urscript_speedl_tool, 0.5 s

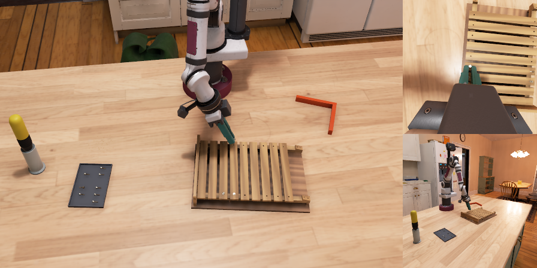R 85 929 839, 41 91 -2, -5 0 -100, 6. Camera 995, 0 74 68, 100 0 0

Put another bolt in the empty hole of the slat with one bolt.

speedl(in_tool([-0.007, -0.002, 0.015, 0.00, 0.00, 0.00]), a=5)
rq_move(236)
